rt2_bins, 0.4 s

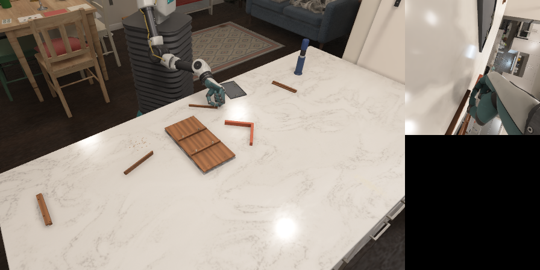R 587 -514 18, 19 -85 -50, 96 26 -7, 0, tips 17 39 106, 19 52 108, 7 43 72, -10 40 64, -21 39 58. Base. Camera 994 -1549 832, -31 67 -67, 91 41 -1

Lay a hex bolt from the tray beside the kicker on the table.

0 127 128 127 128 128 128 254 128 128 128 128 128 128 128 128 128 128 128 128 128 128 128 128 128 128
